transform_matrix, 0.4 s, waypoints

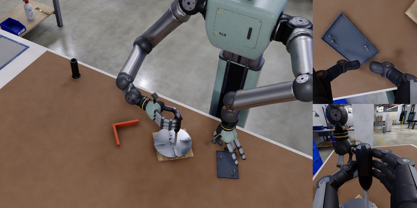R 506 -84 230, 11 99 -3, 99 -11 4, 23, tips 0 -21 145, 23 20 146, 0 19 146, -23 19 147. L 431 126 90, 1 2 -100, -38 -92 -2, 15, tips 0 17 128, 23 -102 129, 0 -16 130, -23 -102 129. Base. Camera 1499 333 1477, -61 -32 -73, -48 88 2
right matrix: -0.035 0.993 0.113 0.506 0.036 -0.111 0.993 -0.084 0.999 0.039 -0.032 0.230; gripper: 0.023; thumb: 0.000 -0.021 0.145; index: 0.023 0.020 0.146; middle: 0.000 0.019 0.146; ring: -0.023 0.019 0.147
left matrix: 0.924 -0.381 0.007 0.431 -0.381 -0.924 0.024 0.126 -0.003 -0.025 -1.000 0.090; gripper: 0.015; thumb: 0.000 0.017 0.128; index: 0.023 -0.102 0.129; middle: 0.000 -0.016 0.130; ring: -0.023 -0.102 0.129
base: 0.000 0.000 0.000

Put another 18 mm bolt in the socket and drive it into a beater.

right matrix: -0.031 0.993 0.113 0.506 0.037 -0.112 0.993 -0.084 0.999 0.035 -0.033 0.230; gripper: 0.008; thumb: 0.000 0.006 0.132; index: 0.023 0.005 0.141; middle: 0.000 0.005 0.141; ring: -0.023 0.005 0.142
left matrix: 0.866 -0.499 0.012 0.424 -0.499 -0.866 0.023 0.126 -0.001 -0.026 -1.000 0.024; thumb: 0.000 0.017 0.129; index: 0.023 -0.103 0.130; middle: 0.000 -0.015 0.130; ring: -0.023 -0.102 0.130
